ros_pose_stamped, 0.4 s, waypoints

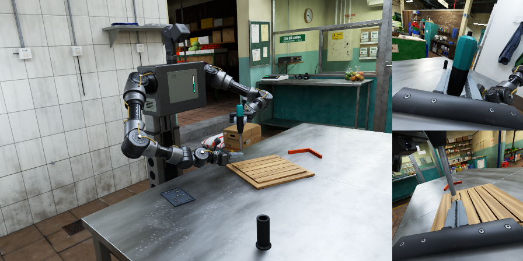R 517 -7 96, 42 90 -11, 91 -43 0, 2. L 524 -7 264, 58 -82 -1, -82 -58 0, 32. Base. Camera 1369 -1083 588, -71 66 -25, 69 72 -7
right_pose: {position: {x: 0.5172, y: -0.0074, z: 0.0965}, orientation: {x: -0.630, y: -0.399, z: -0.562, w: 0.358}}
right_gripper: {position: 0.0019}
left_pose: {position: {x: 0.5236, y: -0.0070, z: 0.2636}, orientation: {x: 0.631, y: -0.326, z: 0.625, w: 0.325}}
left_gripper: {position: 0.0321}
base: {forward: 0.0000, left: 0.0000, turn_left: 0.000}

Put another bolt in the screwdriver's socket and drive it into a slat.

right_pose: {position: {x: 0.5146, y: -0.0088, z: 0.0962}, orientation: {x: -0.627, y: -0.400, z: -0.563, w: 0.360}}
right_gripper: {position: 0.0033}
left_pose: {position: {x: 0.5238, y: -0.0065, z: 0.2585}, orientation: {x: 0.628, y: -0.326, z: 0.628, w: 0.325}}
left_gripper: {position: 0.0004}
base: {forward: 0.0000, left: 0.0000, turn_left: 0.001}
